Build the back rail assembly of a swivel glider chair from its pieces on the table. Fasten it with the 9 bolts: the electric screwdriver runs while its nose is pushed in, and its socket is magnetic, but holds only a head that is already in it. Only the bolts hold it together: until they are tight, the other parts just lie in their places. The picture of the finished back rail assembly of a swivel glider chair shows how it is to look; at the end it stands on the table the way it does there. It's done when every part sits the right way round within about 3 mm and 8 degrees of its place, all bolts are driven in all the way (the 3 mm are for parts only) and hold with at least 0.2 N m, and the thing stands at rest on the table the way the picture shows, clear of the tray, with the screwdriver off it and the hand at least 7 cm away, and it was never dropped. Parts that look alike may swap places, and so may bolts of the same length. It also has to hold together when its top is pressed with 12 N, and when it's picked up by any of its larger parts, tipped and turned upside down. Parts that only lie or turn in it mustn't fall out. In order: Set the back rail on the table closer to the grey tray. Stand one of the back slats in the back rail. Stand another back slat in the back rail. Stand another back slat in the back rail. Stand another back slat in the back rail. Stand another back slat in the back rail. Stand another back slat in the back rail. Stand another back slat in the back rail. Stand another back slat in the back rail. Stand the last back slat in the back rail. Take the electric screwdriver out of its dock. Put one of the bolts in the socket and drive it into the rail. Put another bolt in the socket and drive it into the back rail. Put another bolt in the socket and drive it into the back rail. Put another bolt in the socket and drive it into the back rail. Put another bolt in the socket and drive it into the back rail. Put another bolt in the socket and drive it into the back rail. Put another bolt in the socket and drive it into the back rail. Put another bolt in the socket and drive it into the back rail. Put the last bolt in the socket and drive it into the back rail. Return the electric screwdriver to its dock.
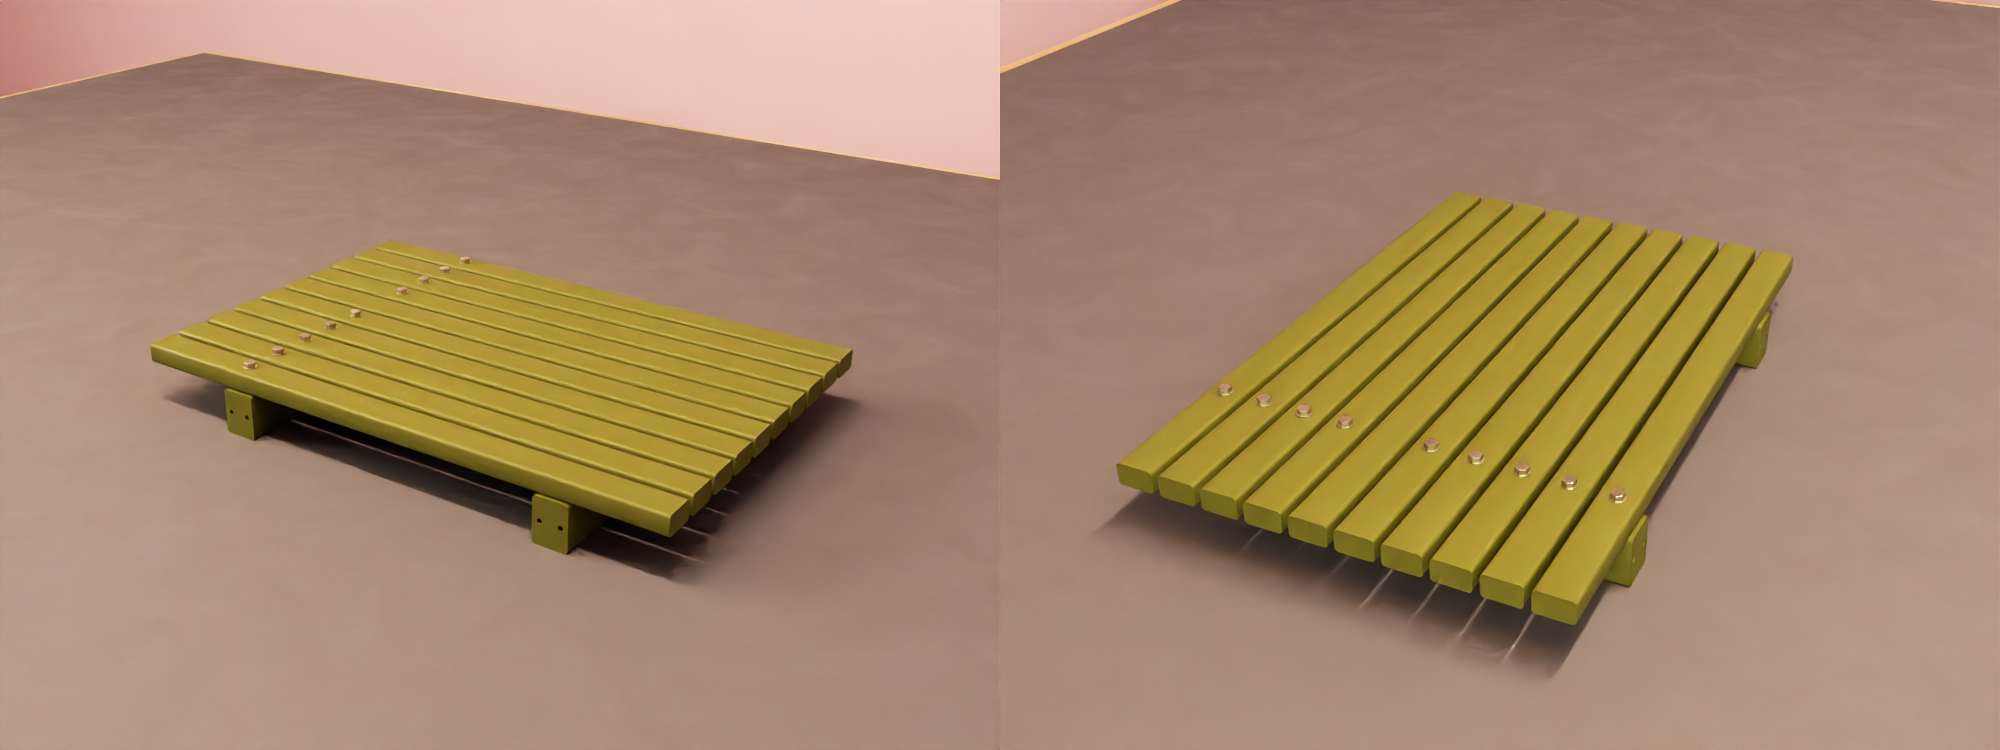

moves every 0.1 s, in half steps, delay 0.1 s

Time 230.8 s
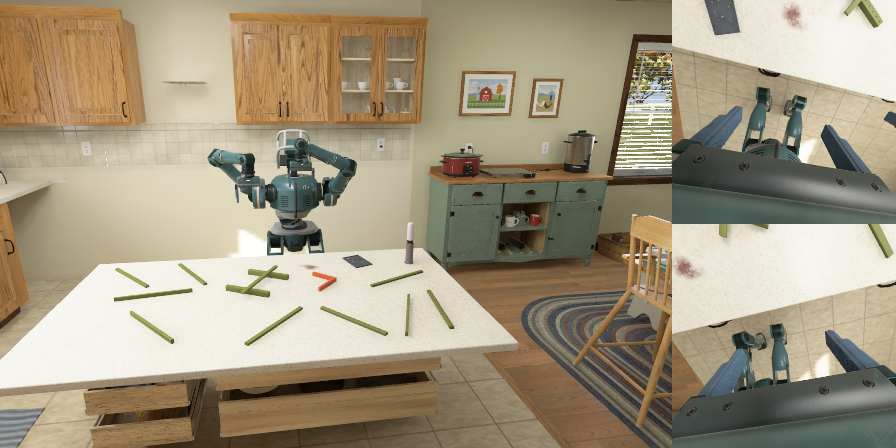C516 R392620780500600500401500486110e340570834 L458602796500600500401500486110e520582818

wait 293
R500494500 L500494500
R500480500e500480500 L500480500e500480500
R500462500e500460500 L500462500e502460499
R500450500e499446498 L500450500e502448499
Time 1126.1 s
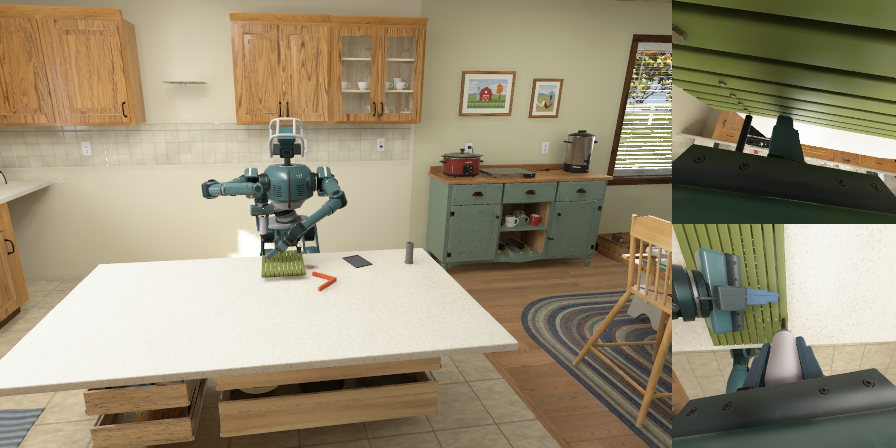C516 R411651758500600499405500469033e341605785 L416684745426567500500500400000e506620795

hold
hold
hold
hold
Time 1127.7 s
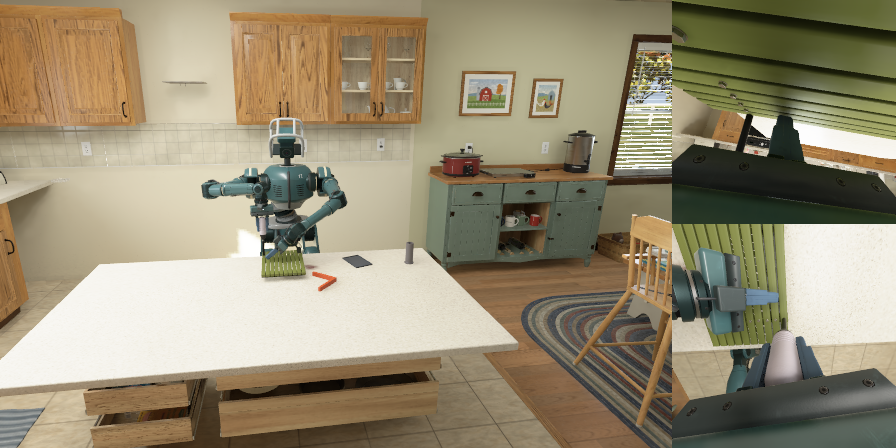C516 R411652758500600499405500469033e341606785 L416684745426567500500500400000e506620795

hold
hold
hold
R498512501
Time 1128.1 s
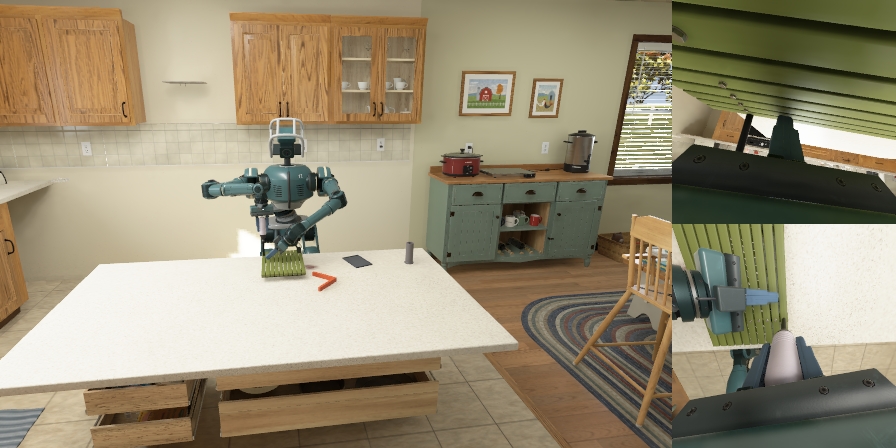C516 R411652758500600499405500469033e341606785 L416684745426567500500500400000e506620795

hold
hold
hold
hold
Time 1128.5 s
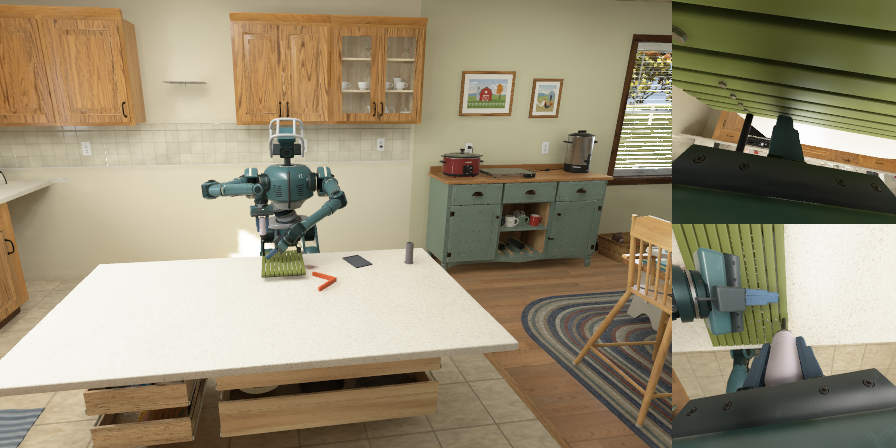C516 R411652758500600499405500469033e341606785 L416684745426567500500500400000e506620795

hold
hold
hold
hold
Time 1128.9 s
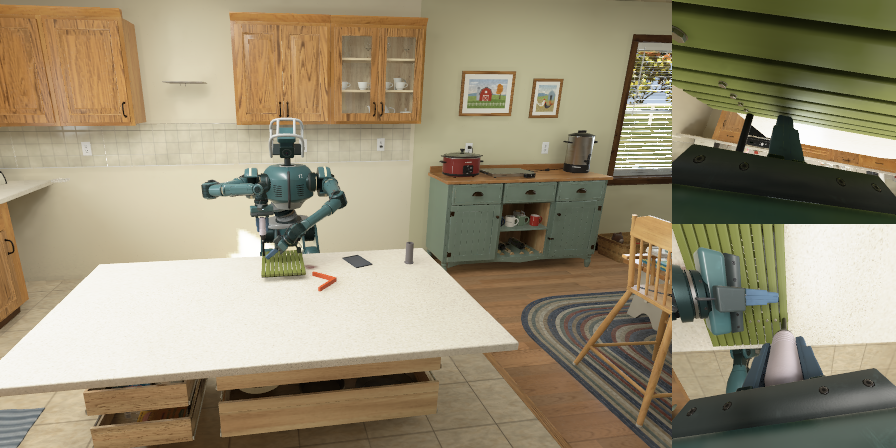C516 R411652758500600499405500469033e341606785 L416684745426567500500500400000e506620795

R499512503
hold
hold
hold
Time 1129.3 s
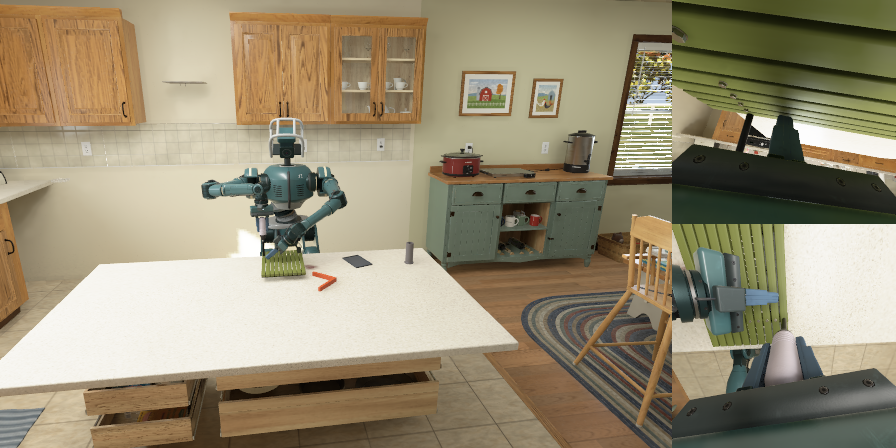C516 R411653758500600499405500469033e341606785 L416684745426567500500500400000e506620795

hold
hold
hold
Re511570495
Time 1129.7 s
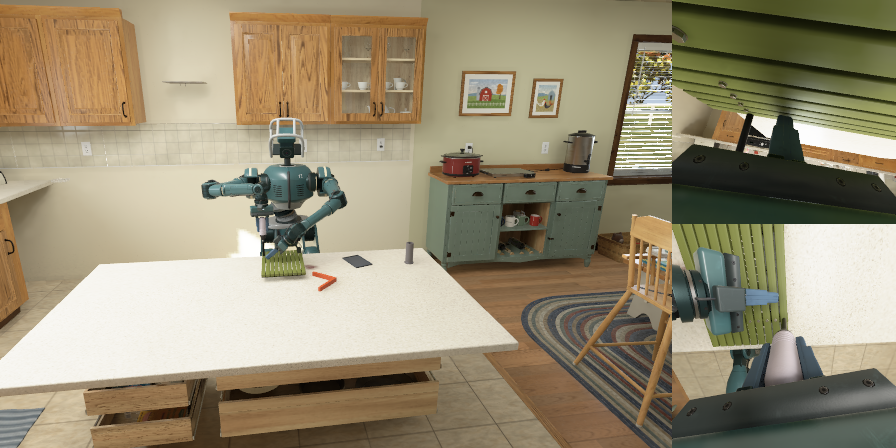C516 R411652758500600498405499469033e341606785 L416684745426567500500500400000e506620795

R498510501
hold
hold
hold
